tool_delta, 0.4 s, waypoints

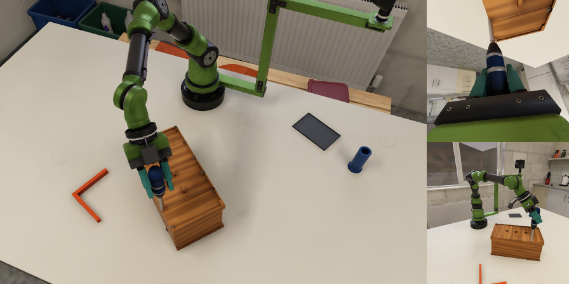R -118 722 379, 24 79 -57, 91 2 41, 38. Camera 1014, 1 82 58, 100 -1 0

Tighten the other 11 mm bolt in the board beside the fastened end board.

R508552504533497475490
